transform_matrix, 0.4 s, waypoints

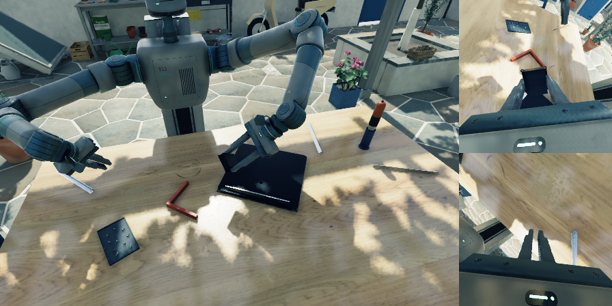R 444 -326 120, -52 29 -80, 29 -82 -49, 13. L 601 126 166, -17 -69 -70, -89 -20 42, 55. Base. Camera 1226 -19 743, -75 17 -64, 24 97 -3
right matrix: 0.804 0.292 -0.518 0.444 0.488 -0.822 0.294 -0.326 -0.340 -0.489 -0.803 0.120; gripper: 0.013
left matrix: 0.430 -0.887 -0.169 0.601 -0.690 -0.202 -0.695 0.126 0.581 0.416 -0.699 0.166; gripper: 0.055
base: 0.000 0.000 0.000

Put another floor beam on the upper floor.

right matrix: 0.777 0.609 -0.158 0.386 0.623 -0.781 0.050 -0.448 -0.093 -0.137 -0.986 0.092
left matrix: 0.043 -0.960 -0.276 0.583 -0.929 0.063 -0.364 0.198 0.367 0.272 -0.890 0.139; gripper: 0.045
